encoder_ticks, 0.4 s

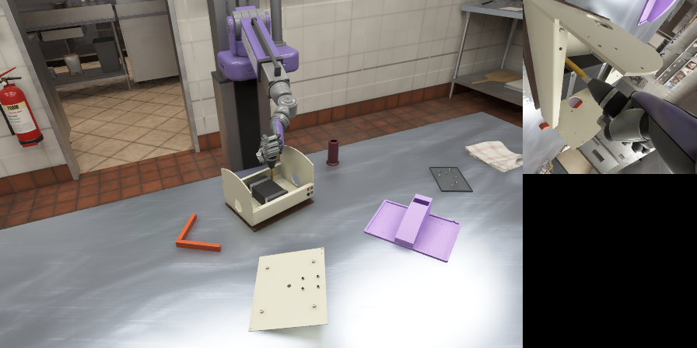R joints 6 71 94 -88 -36 4, 722 -224 168, 16 -97 -17, 95 20 -25, 0, tips 37 65 102, 19 31 75, 6 29 74, -8 26 68, -19 28 65. Torso joints 692. Base. Camera 1656 -504 711, -81 26 -53, 34 94 -6
2113,2855,94,1049,1636,2092,0,37,65,102,19,31,75,6,29,74,-8,26,68,-19,28,65,692,0,0,2048

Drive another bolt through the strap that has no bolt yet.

2111,2855,93,1039,1632,2098,0,34,74,96,20,31,52,6,29,73,-8,28,52,-16,30,63,692,0,0,2048
